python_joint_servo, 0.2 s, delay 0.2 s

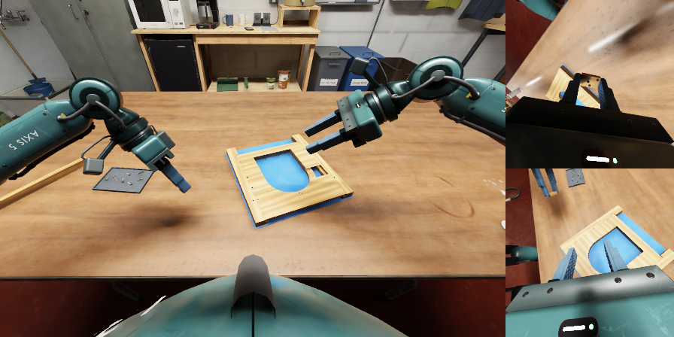R joints 83 61 -73 110 -63 60 -40, 459 -132 192, 15 74 -65, 99 -14 7, 51. L joints 67 55 -57 114 -76 89 13, 391 162 119, -10 -44 -89, 68 63 -38, 33. Torso joints 264. Base. Head 0 44. Camera 111 0 436, 72 0 -69, 0 -100 0
right.servo_j([1.453, 1.069, -1.270, 1.917, -1.104, 1.041, -0.699])
right.gripper.move(0.051)
left.servo_j([1.174, 0.966, -0.996, 1.991, -1.332, 1.560, 0.224])
left.gripper.move(0.033)
torso.move(0.264)
base.move(0.000, 0.000, 0.000)
head.move(0.001, 0.767)

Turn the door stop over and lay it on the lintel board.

right.servo_j([1.203, 1.086, -1.105, 1.941, -0.733, 0.699, -0.991])
right.gripper.move(0.047)
left.servo_j([1.122, 0.826, -0.893, 1.773, -1.069, 1.387, 0.333])
left.gripper.move(0.030)
